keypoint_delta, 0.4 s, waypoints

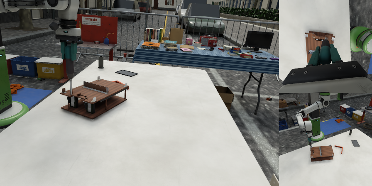R -290 238 991, 0 100 -3, -98 0 19, 32. Base. Camera 1266, 2 36 93, 100 -7 0

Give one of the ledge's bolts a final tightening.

R500504501467499504530499492
